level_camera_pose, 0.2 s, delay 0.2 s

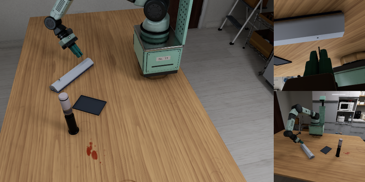R -324 768 1090, 58 76 -29, 45 0 89, 6. Camera 859, 1 70 72, 100 -2 0
R419692523558576471545500589006

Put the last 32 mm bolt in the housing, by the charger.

R419695523558575470545501589000
